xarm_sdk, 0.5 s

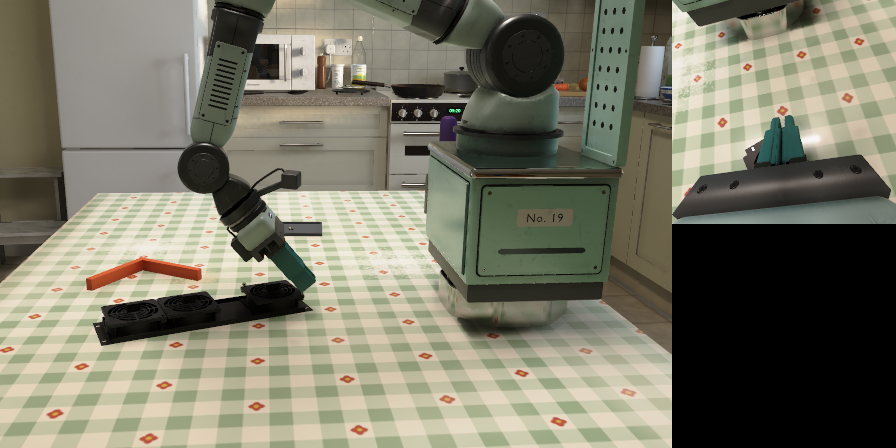R 310 6 50, -64 1 -77, 2 100 0, 6. Camera 362 1009 400, -10 -96 -25, -100 10 1
arm.set_servo_cartesian([310.4, 5.8, 50.4, -179.9, -39.6, 178.6])
arm.set_gripper_position(53)

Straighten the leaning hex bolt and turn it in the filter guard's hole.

arm.set_servo_cartesian([311.6, 6.0, 45.9, -179.9, -39.6, 178.6])
arm.set_gripper_position(0)
